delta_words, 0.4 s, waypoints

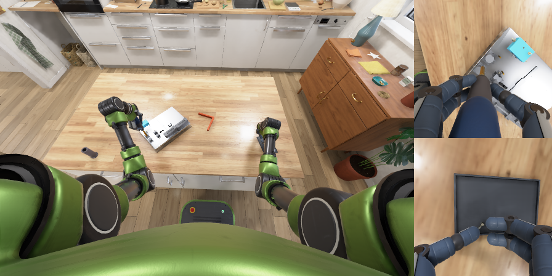R 389 849 474, 26 96 -13, 31 -21 -93, 8, tips 0 -13 129, 12 12 130, -12 12 131. L -402 676 476, -2 100 -2, 18 3 98, 19, tips 0 17 144, 12 -18 146, -12 -20 147. Base. Camera 876, 0 87 50, 100 0 0

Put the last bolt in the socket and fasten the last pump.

R down 17 tipaway 0 open 1t500501500i500500500m500499500 L down 8 tipaway 0 close 15t500473487i500523490m500528487 B500500500
